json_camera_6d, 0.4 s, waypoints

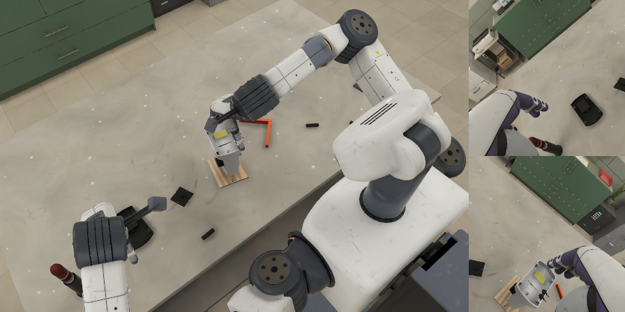R -18 -61 940, 6 58 81, -59 -63 49, 96, tips 15 -12 123, 21 106 124, 4 106 125, -13 107 122, -28 104 102. L -236 166 763, 6 58 81, 59 63 -49, 96, tips 15 12 123, 24 -105 124, 6 -106 125, -10 -40 66, -21 -39 60. Base. Camera 1165, -6 -58 -81
{"right": {"position": [-0.018, -0.061, 0.940], "rotation": [-0.802, 0.513, -0.306, -0.595, -0.634, 0.495], "gripper": 0.096, "thumb": [0.015, -0.012, 0.123], "index": [0.021, 0.106, 0.124], "middle": [0.004, 0.106, 0.125], "ring": [-0.013, 0.107, 0.122], "little": [-0.028, 0.104, 0.102]}, "left": {"position": [-0.236, 0.166, 0.763], "rotation": [0.802, -0.515, 0.304, 0.595, 0.635, -0.494], "gripper": 0.096, "thumb": [0.015, 0.012, 0.123], "index": [0.024, -0.105, 0.124], "middle": [0.006, -0.106, 0.125], "ring": [-0.010, -0.040, 0.066], "little": [-0.021, -0.039, 0.060]}, "base": [0.000, 0.000, 0.000]}

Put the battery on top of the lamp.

{"right": {"position": [-0.018, -0.061, 0.940], "rotation": [-0.802, 0.513, -0.306, -0.595, -0.634, 0.495], "gripper": 0.096, "thumb": [0.015, -0.012, 0.123], "index": [0.021, 0.106, 0.124], "middle": [0.004, 0.106, 0.125], "ring": [-0.013, 0.107, 0.122], "little": [-0.028, 0.104, 0.102]}, "left": {"position": [-0.241, 0.167, 0.783], "rotation": [0.889, -0.411, 0.200, 0.451, 0.714, -0.535], "gripper": 0.096, "thumb": [0.015, 0.012, 0.123], "index": [0.023, -0.106, 0.124], "middle": [0.006, -0.106, 0.125], "ring": [-0.010, -0.040, 0.067], "little": [-0.022, -0.039, 0.060]}, "base": [0.000, -0.001, 0.000]}
